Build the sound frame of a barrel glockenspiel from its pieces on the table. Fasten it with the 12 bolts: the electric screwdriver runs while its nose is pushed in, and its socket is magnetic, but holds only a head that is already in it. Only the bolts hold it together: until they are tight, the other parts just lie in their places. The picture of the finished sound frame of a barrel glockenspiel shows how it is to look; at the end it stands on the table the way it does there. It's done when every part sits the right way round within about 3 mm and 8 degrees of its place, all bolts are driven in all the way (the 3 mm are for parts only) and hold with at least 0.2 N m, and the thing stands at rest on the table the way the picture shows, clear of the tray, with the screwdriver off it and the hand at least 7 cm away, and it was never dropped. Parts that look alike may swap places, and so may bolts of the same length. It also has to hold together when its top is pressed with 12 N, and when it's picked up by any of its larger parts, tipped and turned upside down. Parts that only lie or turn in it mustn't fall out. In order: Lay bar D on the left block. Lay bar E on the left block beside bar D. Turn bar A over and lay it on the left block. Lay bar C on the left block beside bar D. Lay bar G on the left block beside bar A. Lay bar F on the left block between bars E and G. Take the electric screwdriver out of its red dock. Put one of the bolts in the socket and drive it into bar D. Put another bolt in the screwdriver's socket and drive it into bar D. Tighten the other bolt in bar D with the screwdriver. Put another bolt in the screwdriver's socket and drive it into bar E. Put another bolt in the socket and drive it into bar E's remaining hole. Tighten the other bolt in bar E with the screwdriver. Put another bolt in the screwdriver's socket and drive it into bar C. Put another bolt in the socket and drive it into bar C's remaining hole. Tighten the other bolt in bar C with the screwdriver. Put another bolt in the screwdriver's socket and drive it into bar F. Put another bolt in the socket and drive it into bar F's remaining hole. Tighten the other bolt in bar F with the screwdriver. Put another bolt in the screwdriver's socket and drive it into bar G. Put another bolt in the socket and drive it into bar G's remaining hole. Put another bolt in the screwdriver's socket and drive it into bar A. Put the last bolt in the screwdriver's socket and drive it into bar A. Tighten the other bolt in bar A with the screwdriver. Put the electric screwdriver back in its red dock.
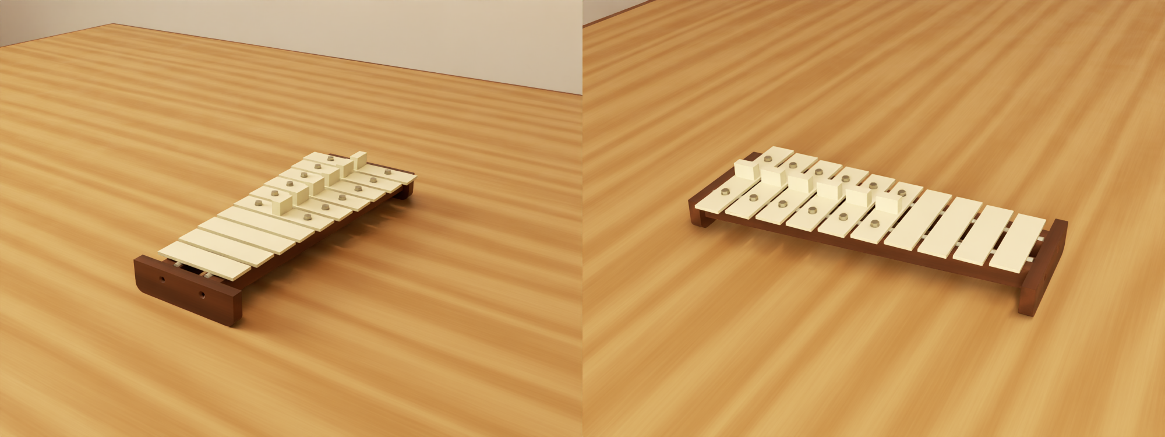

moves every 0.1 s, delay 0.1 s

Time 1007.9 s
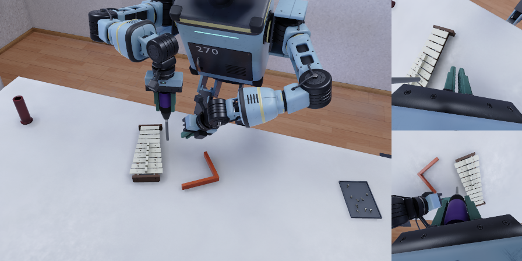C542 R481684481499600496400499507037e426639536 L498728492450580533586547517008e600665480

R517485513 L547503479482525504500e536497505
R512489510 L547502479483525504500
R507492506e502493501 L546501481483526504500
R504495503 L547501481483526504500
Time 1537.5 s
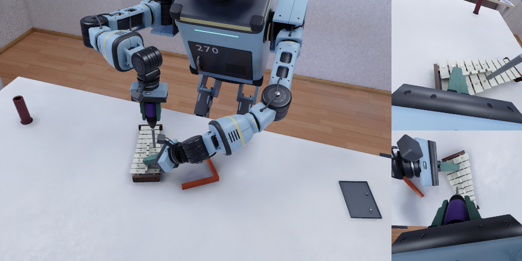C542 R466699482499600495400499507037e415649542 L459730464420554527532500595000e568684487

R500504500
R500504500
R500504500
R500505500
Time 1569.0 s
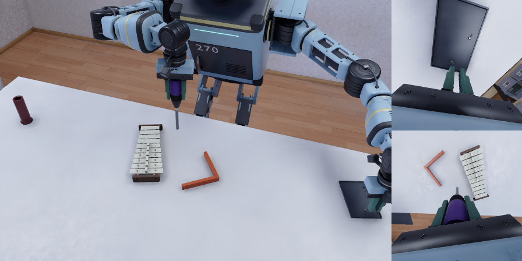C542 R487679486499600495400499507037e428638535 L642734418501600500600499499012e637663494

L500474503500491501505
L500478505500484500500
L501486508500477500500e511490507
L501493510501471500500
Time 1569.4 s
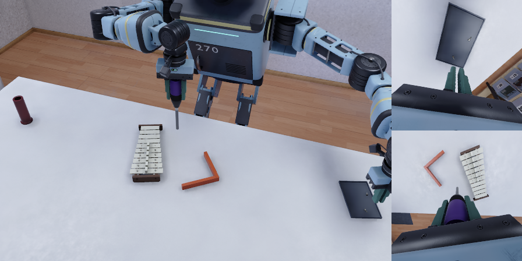C542 R487679486499600495400499507037e428638535 L642724420500600500599500517007e642659497

L501496511500468501500
L501498511500467501500
L502496511500467500500
L501496511500467500500
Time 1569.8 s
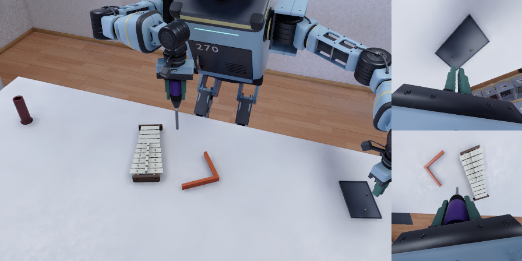C542 R487679486499600495400499507037e428638535 L642722425500600500579500562007e647658502

L501496511500467500500
L501497511500468501500
L501497510500470501500
L501497509500472500500e508495507
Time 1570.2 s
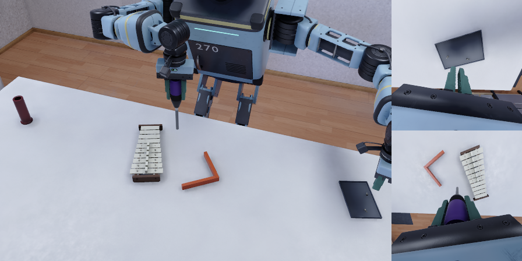C542 R487679486499600495400499507037e428637535 L642720429499600499540501592007e652657507

L500497508501476500500
L500497506500481501500
L501497504500488501500
L501500503500493500500
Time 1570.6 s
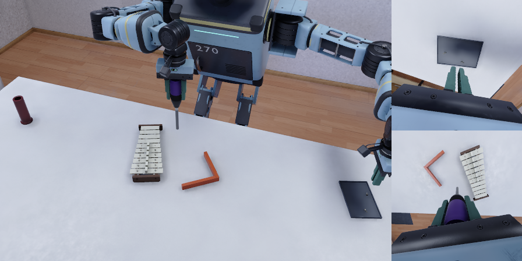C542 R487678486499600495400499507037e428638535 L642719432499600499508501600007e654656509

L500500501500496500500
hold
hold
hold
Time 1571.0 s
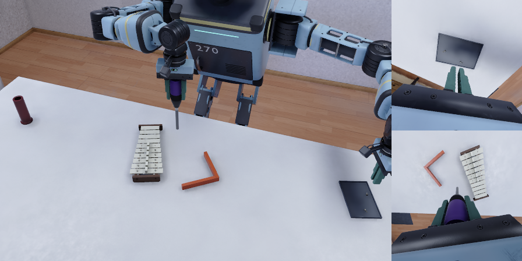C542 R487679486499600495400499507037e428638535 L643719433499600500503500600007e654656509

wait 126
L500501500500502500503
L499504498500505500500
L498508495500510500500
L497512492500517500500
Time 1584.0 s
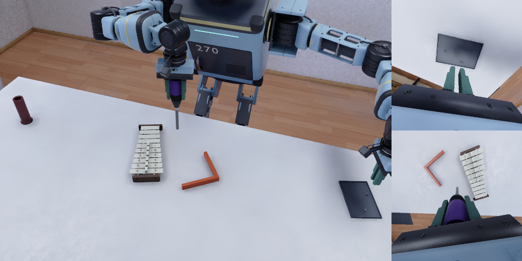C542 R487678486499600495400499507037e428638535 L642720432499600500508500600010e653657508

L496517489500523500500
L495522486500529500500
L495524484500532500500
L496523484500531500500
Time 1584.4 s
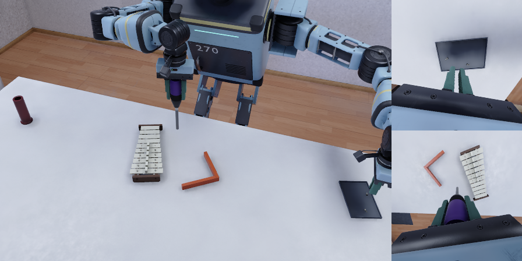C542 R487679486499600495400499507037e428638535 L641728427499600500545500589010e647660501

L496520486499528500500
L496517489499524500500e484506488
L497512492500517499500
L498507494500511499500
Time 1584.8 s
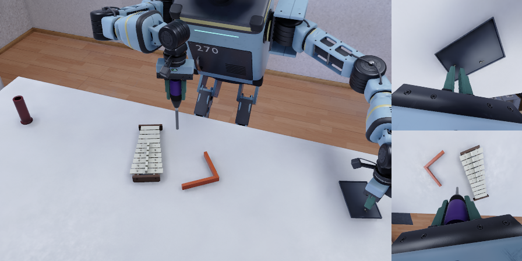C542 R487678486499600495400499507037e428638535 L639737421499600500576501565010e639664495

L499505497500507500500
hold
hold
L501500500
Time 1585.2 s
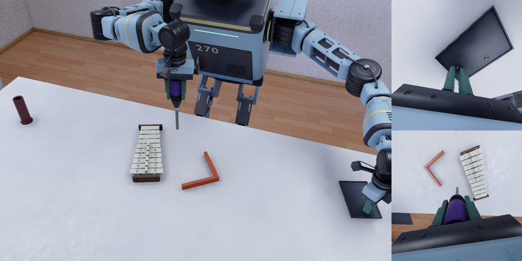C542 R487679486499600495400499507037e428638535 L639738420499600501581500558010e638665495

hold
hold
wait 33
L498502503
L496505506
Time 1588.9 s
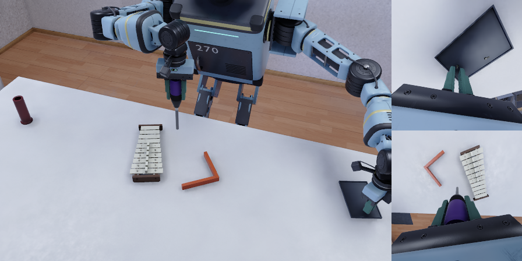C542 R487679486499600495400499507037e428638535 L639739420499600501581500558010e638665495

L497507505
L499507501
L500504500
L500501500
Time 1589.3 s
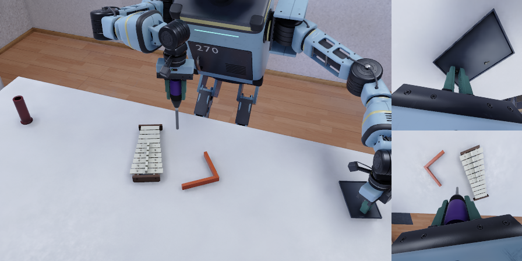C542 R487679486499600495400499507037e428638535 L638741421499600501581500558010e639666495

hold
L500500500499500500490
hold
L501500500500500500500
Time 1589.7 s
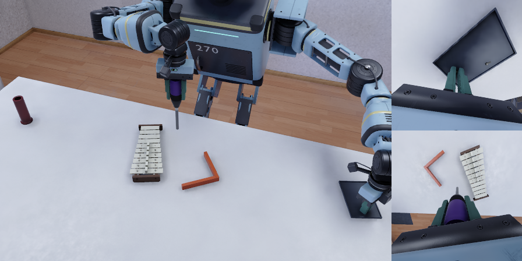C542 R487679486499600495400499507037e428638535 L638741421499600500581501558006e639665496

hold
hold
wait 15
L499499501
L499497503
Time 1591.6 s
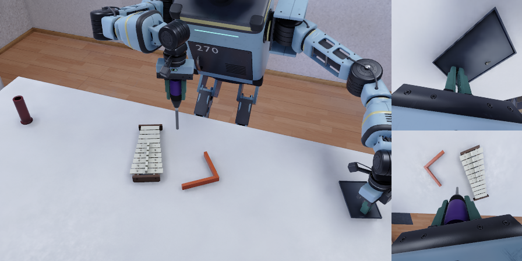C542 R487679486499600495400499507037e428638535 L637741422499600500581501558006e639665496

L499498503
L499501503
L499503502
L499502501500500500514
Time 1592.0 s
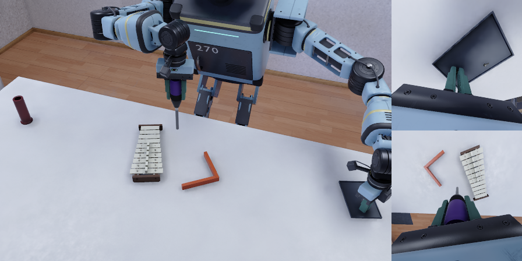C542 R487679486499600495400499507037e428638535 L637741423499600500581501558006e641665497

L500500500500500500508
hold
L500500500
hold
L500498500
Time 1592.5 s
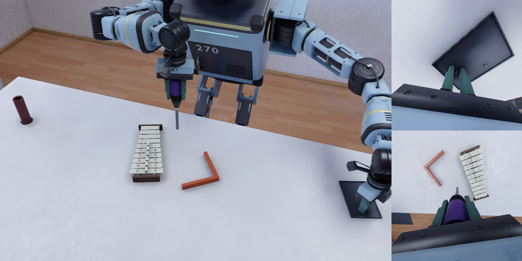C542 R487679486499600495400499507037e428638535 L637742423499600500581501558014e641665497

L500495500
L501493498
L503494496
L503496495
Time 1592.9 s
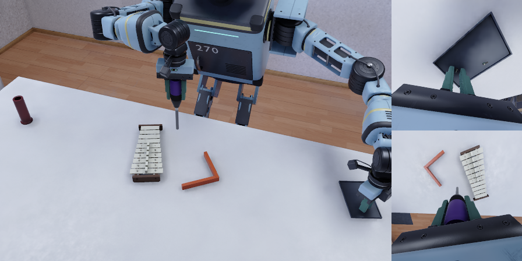C542 R487679486499600495400499507037e428638535 L638739422499600500581501558014e640664497

L503498495
hold
hold
hold
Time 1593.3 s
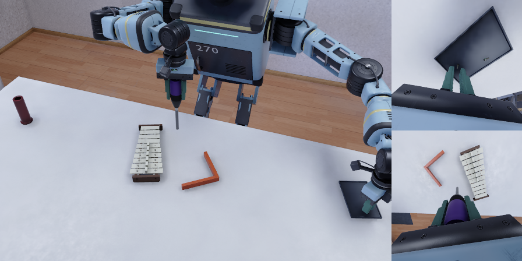C542 R487679486499600495400499507037e428638535 L639739421499600500581501558014e639665495

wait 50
L501501500500499500494
L501504500500497500500
L500506499500497500500
L500507499
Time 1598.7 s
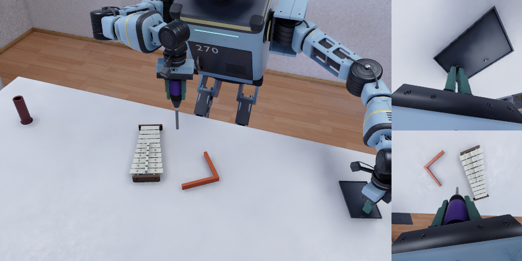C542 R487679486499600495400499507037e428638535 L639740421499600500579500561006e638666495

L500506500
hold
hold
L500500500500500500494
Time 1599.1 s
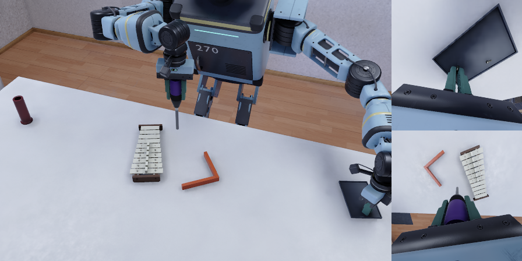C542 R487679486499600495400499507037e428638535 L639742420499600500579501561006e638666495

hold
hold
hold
hold
hold
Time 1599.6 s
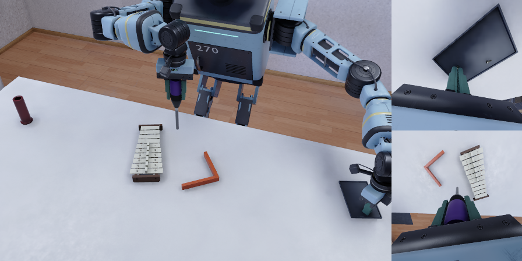C542 R487679486499600495400499507037e428638535 L639742420499600500579500561002e638666495

hold
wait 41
L500499500
L500494500
L499486501
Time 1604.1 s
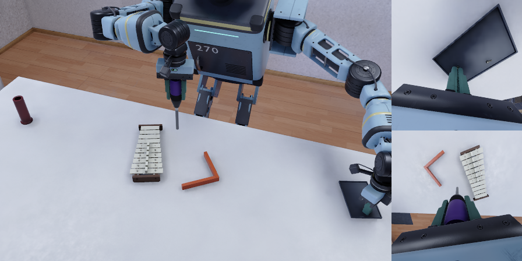C542 R487679486499600495400499507037e428638535 L639741420499600500579500561002e638666495

L495479503501499501500
L487477506502498504500
L472484513503497507500e511490507
L458492519504496511500
